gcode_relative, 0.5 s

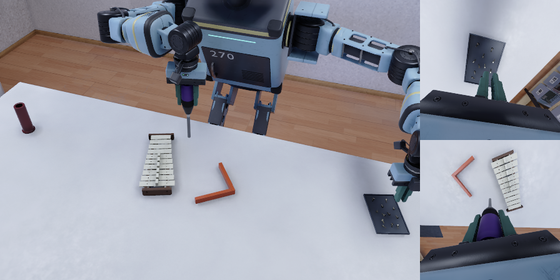R 491 -40 270, 0 -1 -100, 26 -97 1, 38. L 488 623 80, -1 0 -100, -32 95 0, 8. Base. Camera 1372 341 965, -70 -25 -67, -33 94 0

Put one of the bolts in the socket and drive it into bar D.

T1 G91 G1 X0.0 Y0.0 Z0.0 A0.0 B0.0 C0.0 S1.5
T2 G91 G1 X1.0 Y2.2 Z-13.6 A0.1 B-0.1 C-45.2 S9.0
